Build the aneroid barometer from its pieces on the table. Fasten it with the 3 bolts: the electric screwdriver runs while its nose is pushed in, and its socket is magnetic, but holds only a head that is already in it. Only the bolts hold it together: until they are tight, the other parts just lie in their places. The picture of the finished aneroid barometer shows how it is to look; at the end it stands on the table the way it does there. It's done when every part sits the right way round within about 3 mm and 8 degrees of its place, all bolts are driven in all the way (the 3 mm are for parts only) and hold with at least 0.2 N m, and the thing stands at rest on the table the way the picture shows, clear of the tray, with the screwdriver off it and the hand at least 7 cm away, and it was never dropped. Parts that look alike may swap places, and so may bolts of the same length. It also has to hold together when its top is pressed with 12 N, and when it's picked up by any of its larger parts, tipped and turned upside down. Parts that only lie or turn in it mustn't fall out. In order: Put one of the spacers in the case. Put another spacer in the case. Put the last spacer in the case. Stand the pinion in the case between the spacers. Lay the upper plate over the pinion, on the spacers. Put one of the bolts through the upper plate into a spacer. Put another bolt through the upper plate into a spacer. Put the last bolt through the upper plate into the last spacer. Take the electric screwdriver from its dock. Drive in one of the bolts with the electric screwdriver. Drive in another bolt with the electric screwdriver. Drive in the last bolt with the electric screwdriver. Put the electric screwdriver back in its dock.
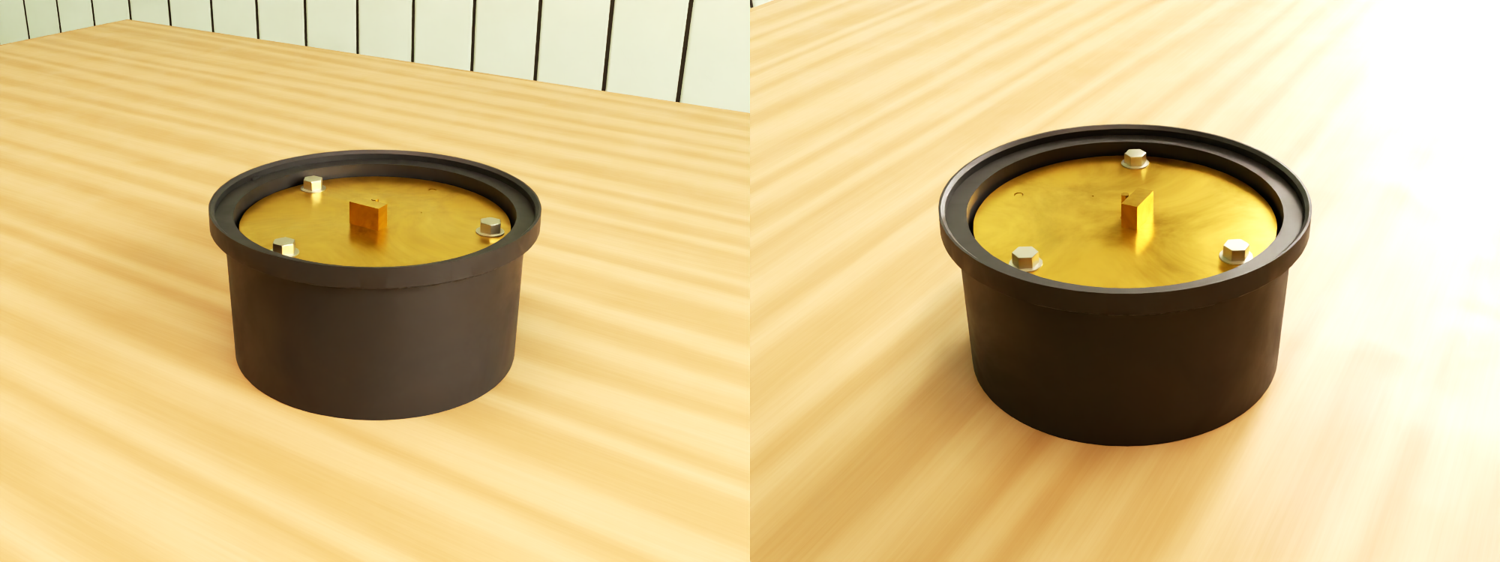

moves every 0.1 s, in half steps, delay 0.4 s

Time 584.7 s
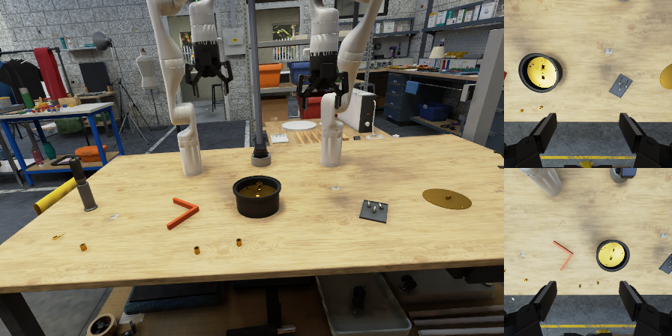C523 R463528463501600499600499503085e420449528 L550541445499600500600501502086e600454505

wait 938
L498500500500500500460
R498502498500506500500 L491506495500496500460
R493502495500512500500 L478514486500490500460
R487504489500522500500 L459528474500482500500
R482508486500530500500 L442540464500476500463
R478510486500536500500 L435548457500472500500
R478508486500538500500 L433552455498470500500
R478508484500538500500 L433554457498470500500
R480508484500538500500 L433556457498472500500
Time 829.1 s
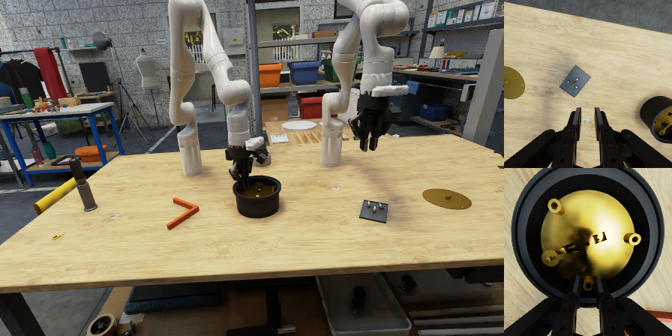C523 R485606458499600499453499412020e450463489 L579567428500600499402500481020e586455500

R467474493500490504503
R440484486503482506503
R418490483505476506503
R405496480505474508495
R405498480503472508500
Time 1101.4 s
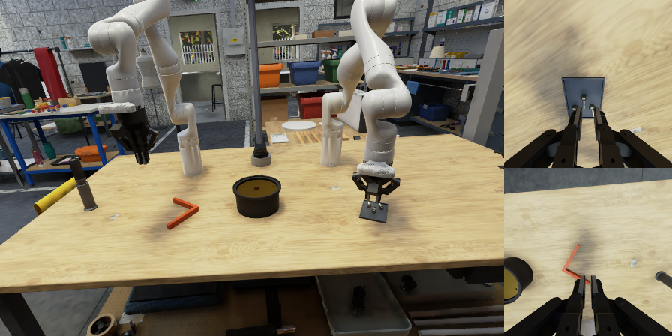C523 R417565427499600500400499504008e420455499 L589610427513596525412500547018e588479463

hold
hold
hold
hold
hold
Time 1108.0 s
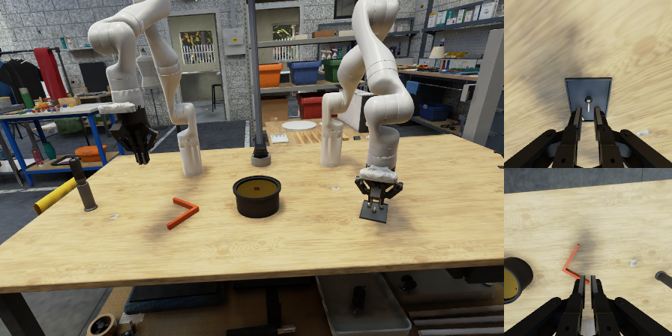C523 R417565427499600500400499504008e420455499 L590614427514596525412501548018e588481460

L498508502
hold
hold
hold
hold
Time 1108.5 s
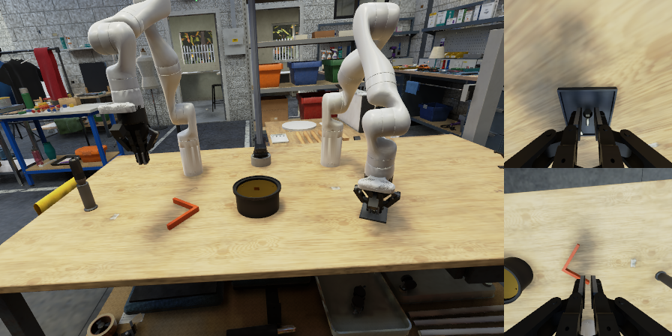C523 R417565427499600500400499504008e420455499 L590621428514596525412501548018e588484457

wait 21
L500500500500500500482
hold
hold
hold
hold
hold
hold
hold
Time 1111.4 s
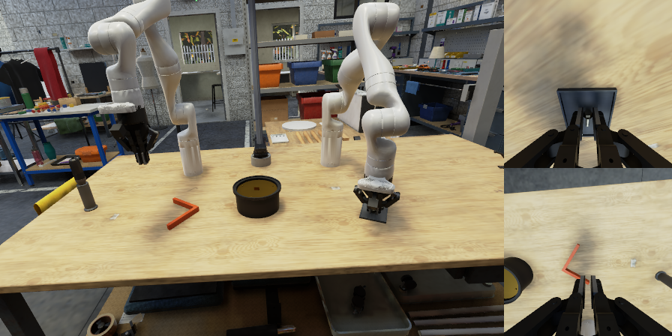C523 R417565427499600500400499504008e420455499 L590621428514596525412501548014e588484457

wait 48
L500496500
L500490500
L500480500
L498474500500502500500
L490470501496506502500
L478466504492510505500
L459464510487516509500
L445462514483524514500
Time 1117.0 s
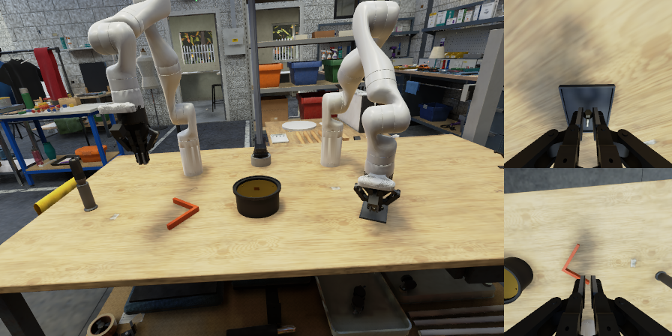C523 R417565427499600500400499504008e420455499 L590617428514596525412501548014e588482459

L437464515480528516500
L437464515480526516500
L435466517482526518500
L435466515482528520500
L435470517484528520500
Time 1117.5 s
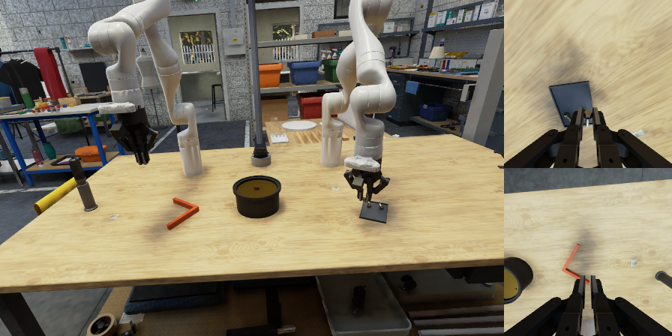C523 R417565427499600500400499504008e420455499 L580609430510599513420500561014e587473469

L435470517484526522500
L435474517486526524500
L437476517486528524500
L433480517488528523500
L433480517491528525500
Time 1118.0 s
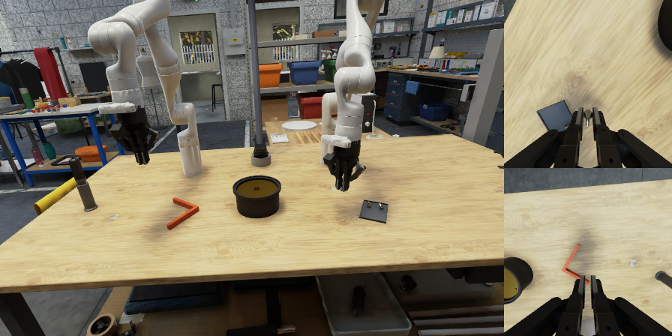C523 R417565427499600500400499504008e420455499 L561600435492600494440500580014e591461486

L435482515493526527500
L435484517493526527500
L433486517493528527500
L434490519495528527500
L435490517497528528500
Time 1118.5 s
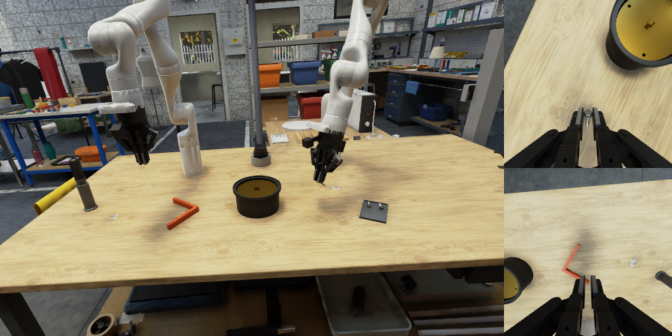C523 R417565427499600500400499504008e420455499 L544594439470595488462499592014e601460491

L433490517497528528500
L433492517499526528500
L433494517501526528500
L435496517501528528500
L436498519503528528500
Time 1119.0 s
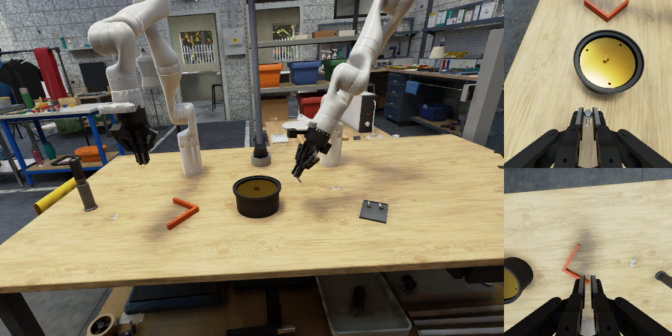C523 R417565427499600500400499504008e420455499 L527590444446584494487498599014e616469482

L436502519505526526500
L436504521505526526500
L436504519505526526500
L436506521507528525500
L436508519509528525500
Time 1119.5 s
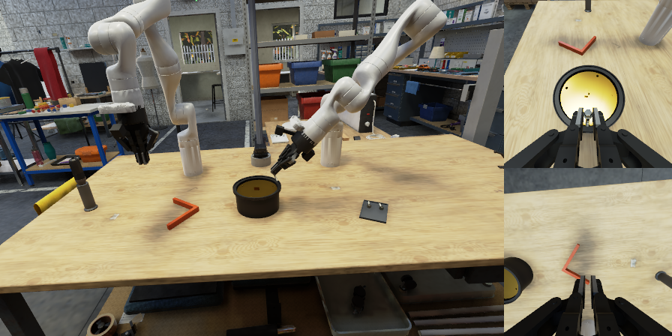C523 R417565427499600500400499504008e420455499 L509589449429569511512497599014e627490464

L438512521511526525500
L444514518510524521500
L453518515508520517500
L469520509505512512500
L487520505
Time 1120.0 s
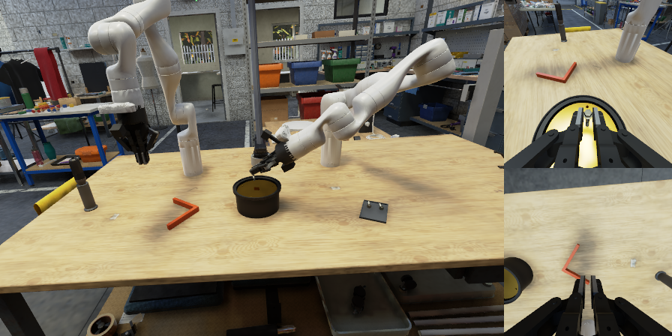C523 R417565427499600500400499504008e420455499 L493591454420550534537496593014e626519445

L496516500
L500508498500500500500
L500504500
hold
hold
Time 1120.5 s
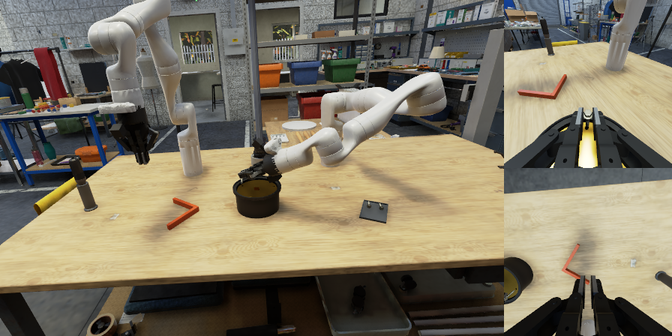C523 R417565427499600500400499504008e420455499 L486596457420541544547496588014e621534439

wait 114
L500504500
L500506500500502502500
L500506500
L500504498
L500504498
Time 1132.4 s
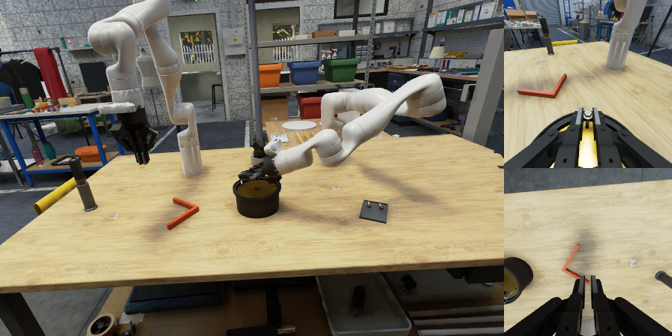C523 R417565427499600500400499504008e420455499 L486596457420541544547496588014e621535439

L500506500
L500508500
L500510500500500498500
L500500500500500500500
hold
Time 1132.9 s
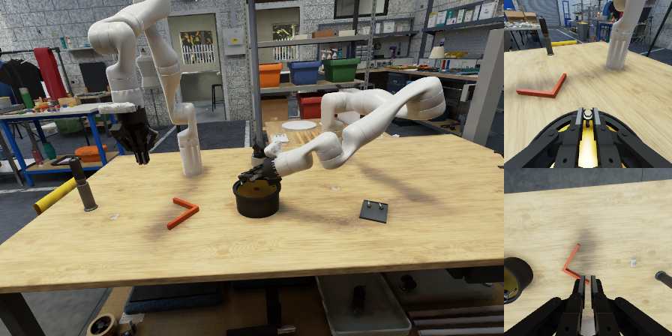C523 R417565427499600500400499504008e420455499 L486598457420540545548496588014e621537438

hold
hold
hold
hold
hold
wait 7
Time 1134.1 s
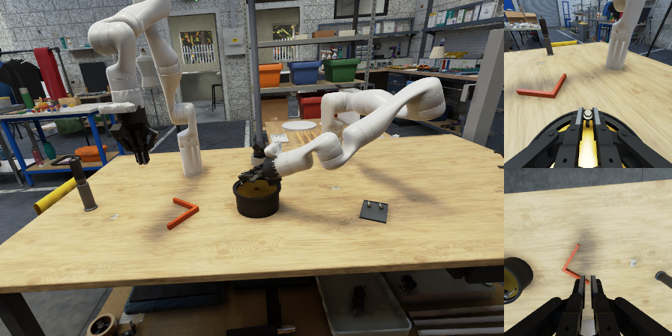C523 R417565427499600500400499504008e420455499 L486598457420540545548496588014e621537438

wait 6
L500500500500500498500
L500496500
L502494500
hold
L500498500
hold
hold
hold
hold
